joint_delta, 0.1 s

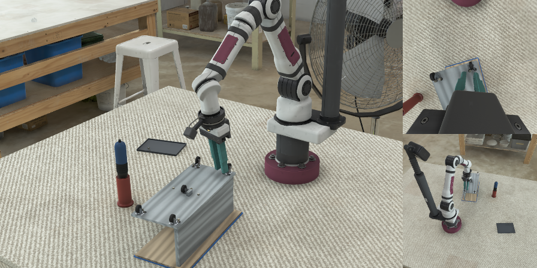R joints 6 24 108 -18 70 168, 330 -30 150, -18 3 -98, 22 98 -1, 17. Camera 1475 824 887, -71 -57 -41, -61 79 -3

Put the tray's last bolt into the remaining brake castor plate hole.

R520489472492528445505
